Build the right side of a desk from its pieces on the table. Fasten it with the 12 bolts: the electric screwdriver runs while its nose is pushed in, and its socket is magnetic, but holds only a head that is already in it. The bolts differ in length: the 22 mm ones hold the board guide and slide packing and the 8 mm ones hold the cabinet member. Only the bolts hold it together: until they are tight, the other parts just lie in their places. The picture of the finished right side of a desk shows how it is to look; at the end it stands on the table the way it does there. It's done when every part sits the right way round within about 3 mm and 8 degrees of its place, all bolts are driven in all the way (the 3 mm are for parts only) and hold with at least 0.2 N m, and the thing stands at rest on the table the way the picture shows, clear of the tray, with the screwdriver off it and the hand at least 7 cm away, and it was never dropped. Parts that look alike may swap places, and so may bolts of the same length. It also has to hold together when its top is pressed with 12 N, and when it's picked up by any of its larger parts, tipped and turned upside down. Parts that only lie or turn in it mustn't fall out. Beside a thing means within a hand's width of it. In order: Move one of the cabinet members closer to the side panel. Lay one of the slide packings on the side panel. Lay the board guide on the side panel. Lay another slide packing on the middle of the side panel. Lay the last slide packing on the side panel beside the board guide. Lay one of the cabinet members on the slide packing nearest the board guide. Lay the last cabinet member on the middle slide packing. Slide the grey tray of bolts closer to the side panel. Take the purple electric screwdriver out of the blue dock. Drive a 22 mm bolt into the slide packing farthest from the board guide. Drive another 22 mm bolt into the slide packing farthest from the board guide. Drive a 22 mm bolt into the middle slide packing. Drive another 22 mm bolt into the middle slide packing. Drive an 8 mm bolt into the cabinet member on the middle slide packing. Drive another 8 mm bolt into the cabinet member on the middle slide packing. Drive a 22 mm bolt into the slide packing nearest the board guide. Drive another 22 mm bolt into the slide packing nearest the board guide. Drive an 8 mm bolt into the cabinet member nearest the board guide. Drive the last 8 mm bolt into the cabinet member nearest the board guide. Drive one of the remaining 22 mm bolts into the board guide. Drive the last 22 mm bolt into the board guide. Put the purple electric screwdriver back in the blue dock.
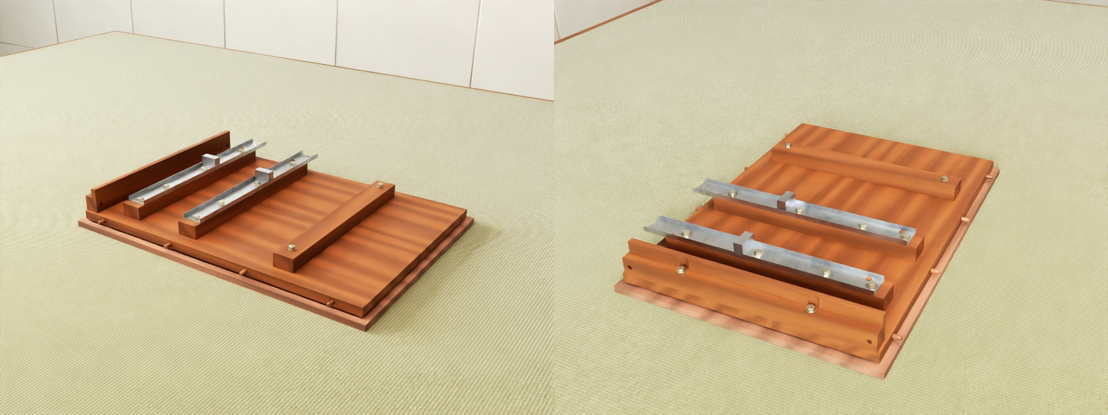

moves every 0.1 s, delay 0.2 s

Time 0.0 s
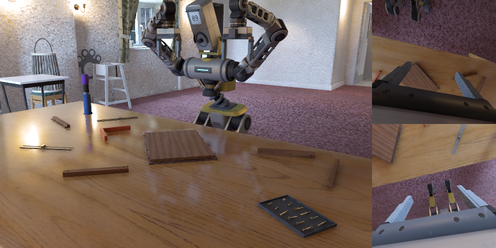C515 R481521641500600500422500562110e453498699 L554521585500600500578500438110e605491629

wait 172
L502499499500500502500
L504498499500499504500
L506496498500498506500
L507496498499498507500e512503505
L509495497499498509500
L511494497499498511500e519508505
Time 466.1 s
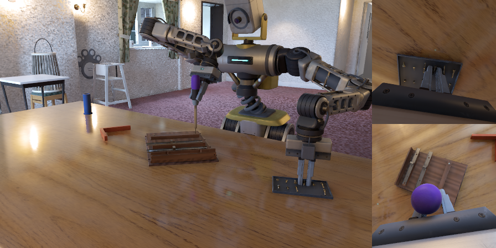C515 R510556549462586467434500575029e466490593 L583597450500600500595500467011e638542497

R500504500
hold
R500501500
hold
L500501500
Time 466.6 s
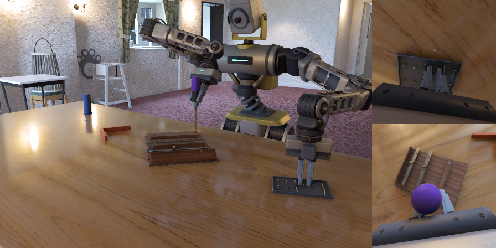C515 R510558549462586467434500575029e466491593 L583597450500600500595500467011e638542497

hold
hold
hold
hold
hold
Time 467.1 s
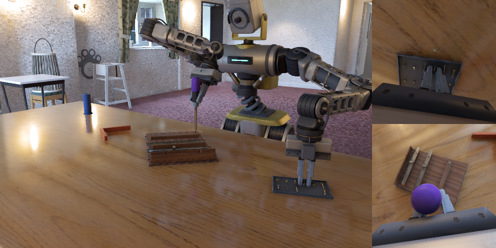C515 R510558549462586467434500575029e466491593 L583597450500600500595500467010e638542497

hold
L500501500500500500490
R500501500
R500503500
R500504500e501499499
R501504500
R501504501
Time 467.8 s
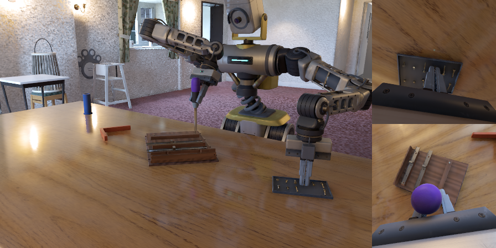C515 R510559549462586467434500575029e466491592 L583597450500600500595500467002e638542497

R501504501 L500500500
R501505501 L500498500
R500507501 L499494501500500501500
L497489504502498502500
L492486509504495504500
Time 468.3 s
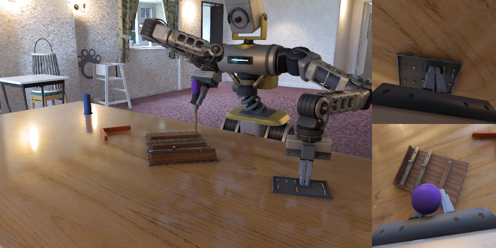C515 R510560549462586466434500575029e467492591 L583596450500600500595500467002e638542497

R501505501 L485486517509490508500e503496500
L478487525513486512500
L472489532517482515500
R500505501 L468490538521479517500
L465491542525478517500
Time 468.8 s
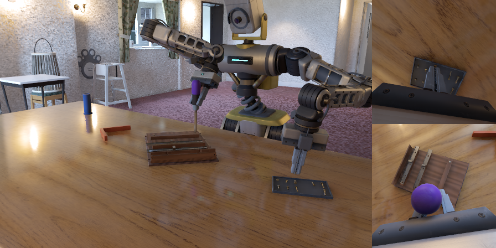C515 R510561549461586466434500575029e467492591 L575589459484598513597518486002e640541498

R499504501 L463491544527479516500
L463491544528480514500
L465490543530482513500
L466490544531484512500e505513508
L467490544531486511500
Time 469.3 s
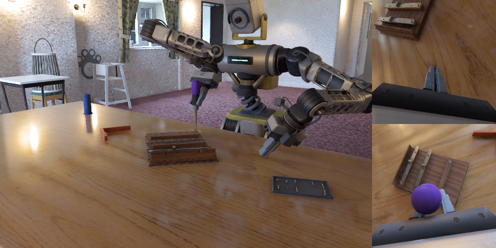C515 R510561549462586466434500575029e466492592 L556584482447574542584539538002e644548502

L468490542532488509500
L468491539532490508500
R500504501 L469492537530492508500
L473492534527494507500
L479493526520496505500
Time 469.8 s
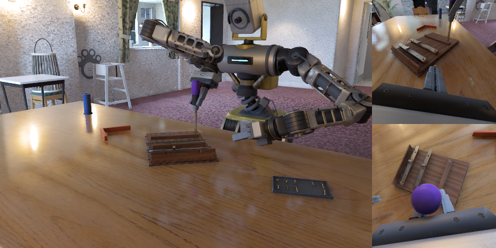C515 R510561549462586466434500575029e466492592 L538579505425531559565518574002e642559507

R500505501 L485495517514498503500
L492496509507499502500
L496498503
L499499500500500500500
hold
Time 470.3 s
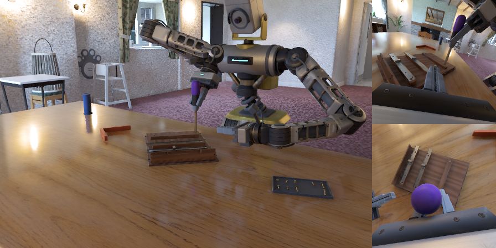C515 R510561549462586466434500575029e466492591 L529575516420508560560501580002e639566510

hold
R500505501
hold
hold
hold
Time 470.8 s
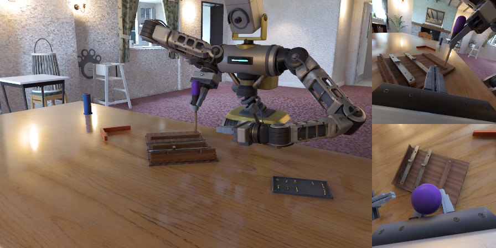C515 R510561549462586466434500575029e466492591 L529575516421509560560500580002e639566510

hold
R500504501501500499500
R500504500
hold
hold
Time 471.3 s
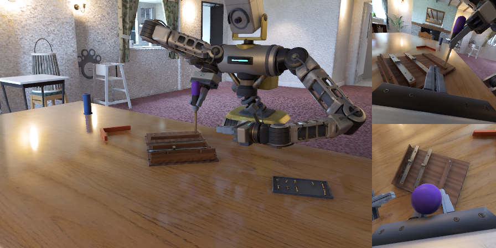C515 R510562549462586466434500575029e466492591 L529575516421509560560501580002e639566510

hold
R500505500
hold
R500505501
hold
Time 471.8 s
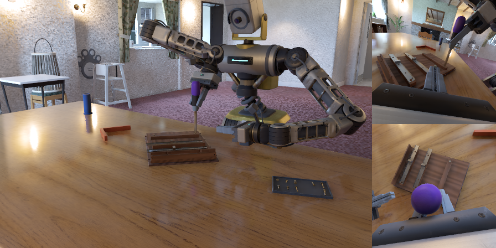C515 R510562549462586466434500575029e466492591 L529575516421509560560501580002e639566510

hold
hold
hold
R501505500
hold
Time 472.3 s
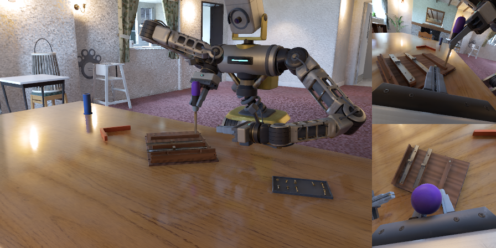C515 R510562549462586466434500575029e466493591 L529575516421509560560501580002e639566510

hold
R500505501
hold
hold
hold
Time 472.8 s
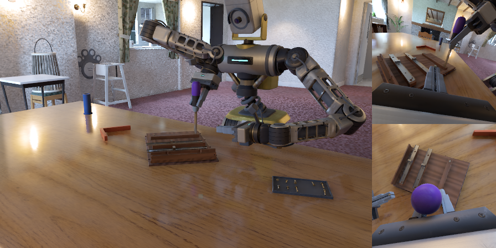C515 R510562549462586466434500575029e466493591 L529575516421509560560501580002e639566510

hold
hold
hold
hold
hold
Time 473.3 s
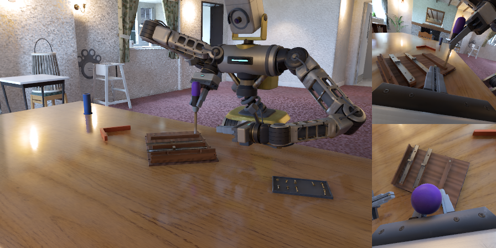C515 R510562549462586466434500575029e466493591 L529575516421509560560501580002e639566510

hold
hold
R500504501
hold
hold
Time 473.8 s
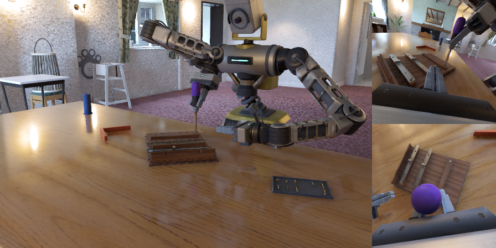C515 R510562549462586466434500575029e466493591 L529575516421509560560501580002e639566510

hold
hold
hold
hold
hold
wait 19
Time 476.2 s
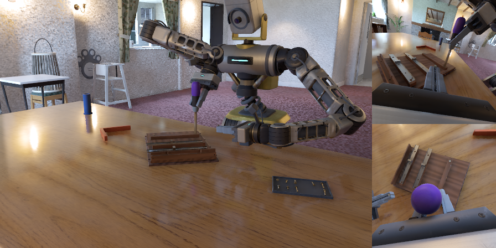C515 R510562549462586466434500575029e466493591 L529575516421509560560501580002e639566510

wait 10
R500493501
R501476500
R502471499
R502479496
R505486488
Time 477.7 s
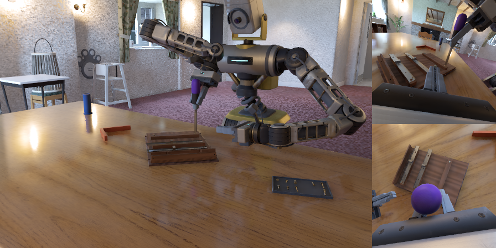C515 R510556549463587467434500575029e466489594 L529575516421509560560500580002e639566510

R510484479e514490489 L500500500
R515481472
R519481466
R521481461
R522482459
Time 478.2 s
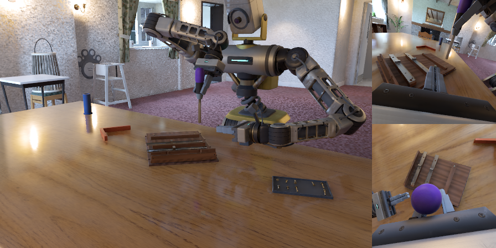C515 R515547539462587467434500575029e474485587 L529575516421509560560501580002e639566510

R521486461 L500500500
R519489465
R514493473e521499486
R510497482
R505501490
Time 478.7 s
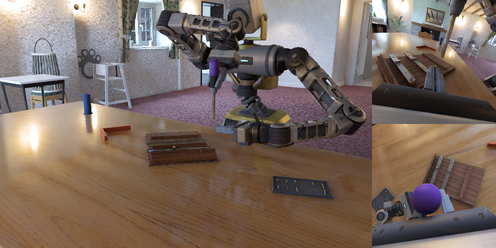C515 R526539518462587467434500575029e488485576 L529575516421509560560500580002e639566510

R502504495
R500503498
hold
hold
hold
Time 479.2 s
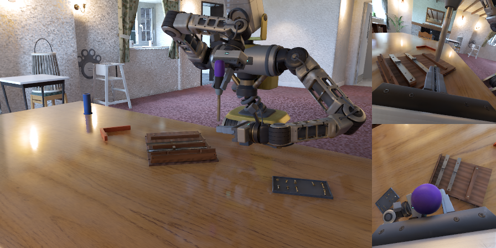C515 R528540514462586467434500575029e490485574 L529575516421509560560500580002e639566510

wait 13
L500499500
L500497500
L500495500
L500495500
L500497500
L499498500
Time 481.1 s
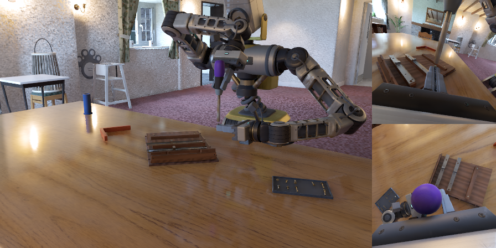C515 R528540514462586467434500575029e490485574 L529574516421509560560500580002e639565510

L499498500
hold
L501498500
L501497500
hold
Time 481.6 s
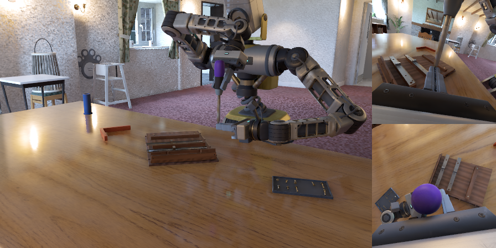C515 R528540514463586467434500575029e490485574 L529573515421509560560501580002e639565510

L500498500
L500497500
L500496500
L500495500
L500494500
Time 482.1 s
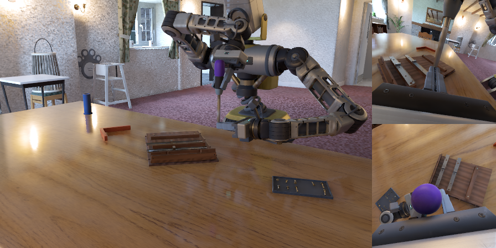C515 R528540514462586466434500575029e490485574 L529572515421509560560500580002e640564509

hold
L499495500501500501500
hold
L499497501
L500497501
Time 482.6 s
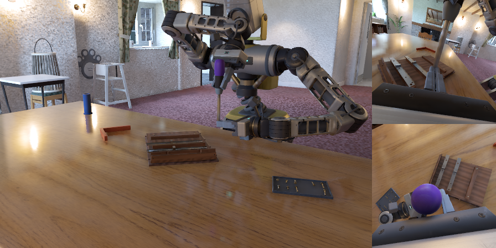C515 R528539514462586466434500575029e490485574 L529570515421509560560500580001e640564509

L500496500
hold
hold
L500499500
L501501500
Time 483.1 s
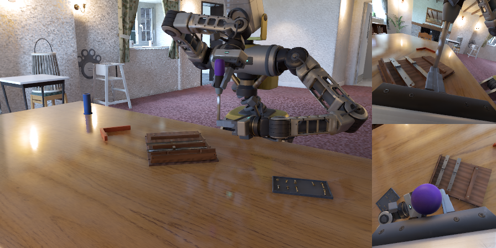C515 R528539514462586467434500575029e490485574 L529570515421509560560500580000e640564509

L501502501
L501503500
L501502500
hold
hold
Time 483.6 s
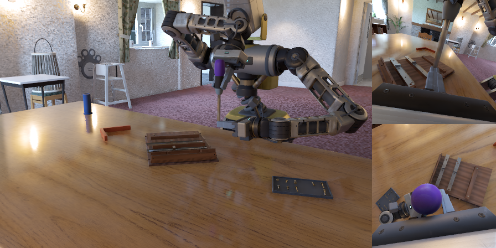C515 R528540514463587466434501575029e490485574 L529571515420508560560500580000e640564509

hold
hold
hold
hold
hold
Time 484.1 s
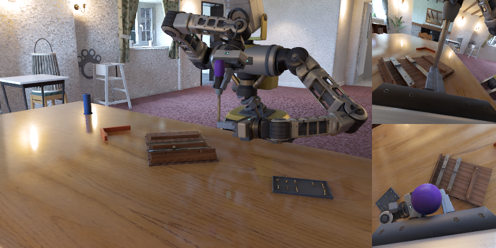C515 R528540514463586466434501575029e490485574 L529571515421508560560500580000e640564509

hold
hold
hold
hold
hold
hold
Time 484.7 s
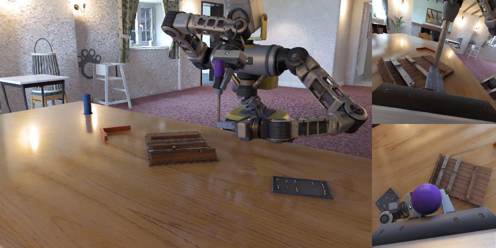C515 R528540514463587467434500575029e490485574 L529571515421508560560500580000e640564510

hold
hold
hold
hold
hold
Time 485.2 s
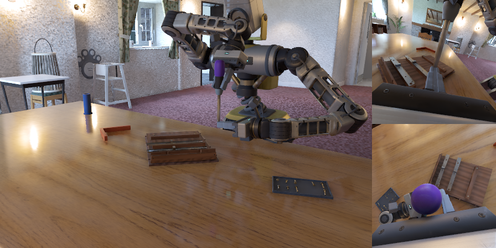C515 R528540514463587467434500575029e490485574 L529571515421508560560500580000e640564510

hold
hold
hold
hold
hold
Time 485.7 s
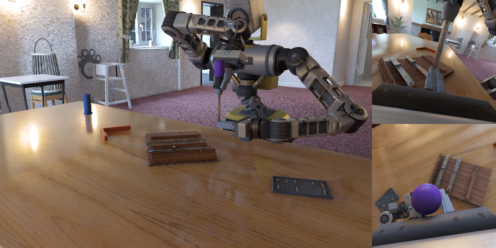C515 R528540514463587467434500575029e490485574 L529571515421508560560500580001e640564510

hold
hold
hold
L500500500500500500514
L500501500500500500508
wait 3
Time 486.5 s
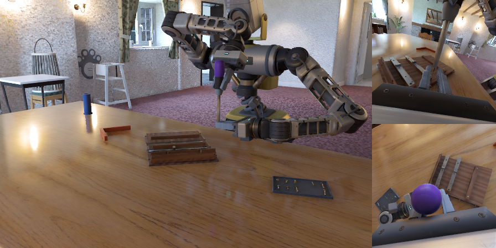C515 R528540514462586467434500575029e490485574 L529571515420508560560500580016e640564510

L501501499
L503501498
R500498500 L506500495498500501500
R499496501 L509500493496501501500
R498494501 L511501491491502503500
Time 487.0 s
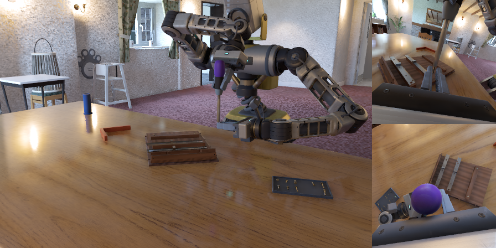C515 R528540514463586467434500575029e490485574 L531572514420509560560501580010e641564510

R496494500 L513502489484503505500
R489496501 L514504487477504508500e507490496
R480499502 L514504485472505510500
R469503502 L514505484469507510500
R461506501 L514506482468508510500
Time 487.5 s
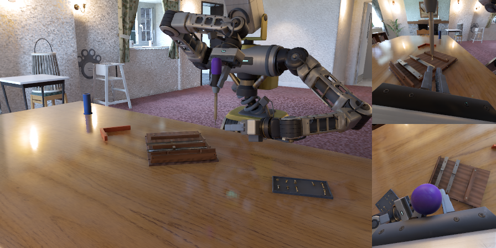C515 R523538515462586466434500575029e486485577 L538573508423520560563534570010e644560509

R457510501e473506518 L514506483468510510500
R456511502 L514506484469512510500
R455509502 L515506485469513510500
R455508501 L516506485469514509500
R454507500 L516505485470516509500
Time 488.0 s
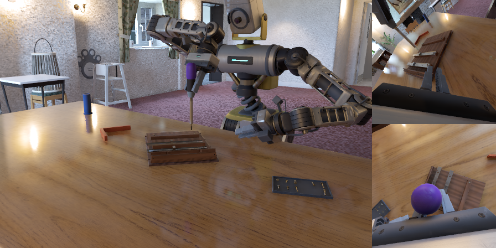C515 R500544515463586467434500575029e471490586 L546576499428542556561576522010e646556507

R454508500e481509520 L515506485471517509500
R459511501 L514506485471518508500
R468512502 L515505485471519507500
R478510502 L515505485472520507500
R487507501 L514505485473521507504
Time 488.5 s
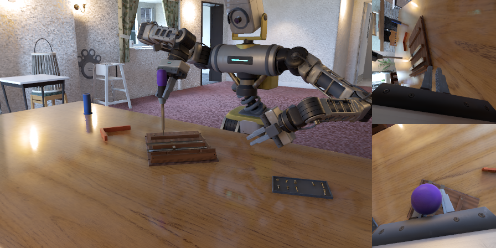C515 R477549516463587467434500575029e462496596 L554579490438561549545579459010e646553506

R494505501 L514505484474523506500
R499503501 L515504483475524505500
L515504484476525504497
L515504484476526504500
R500499500 L515503484477527503500
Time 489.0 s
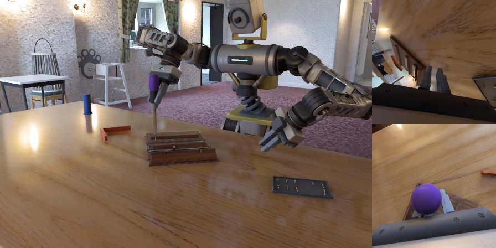C515 R473552516462586467434500575029e460498598 L562582481450577540509550414011e646551504

L516504484478527502500
L516505484479528502500
L515505484481529501500
L516504483482530500500
L517504483482531499500
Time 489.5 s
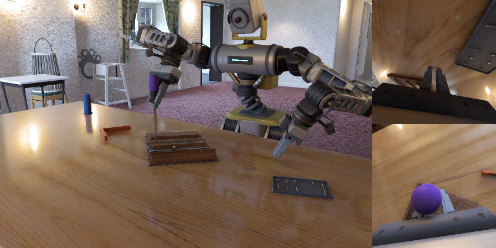C515 R473552516462586467434500575029e460498598 L571584473464589528459512410011e645548503

L518505483483531499500
L517505484484531498500
L517504483486532497500
L516502483487532496500
L515502483488533495500
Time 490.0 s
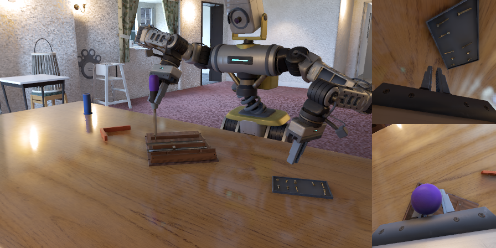C515 R473552516462586467434500575029e460498598 L580587463481597516415492449011e644546501

L515502483489532494500
L513504484490530494500
L512505487492526495500
L510505490495519496500
L507505493496512497500
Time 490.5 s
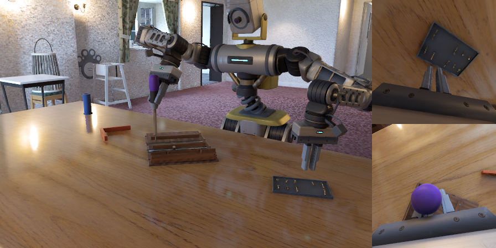C515 R473552516462586467434500575029e460498598 L588588455497600503400497505011e643544500

L502505497498506499500
L500505500499502499500
hold
L500501501500500500500
hold
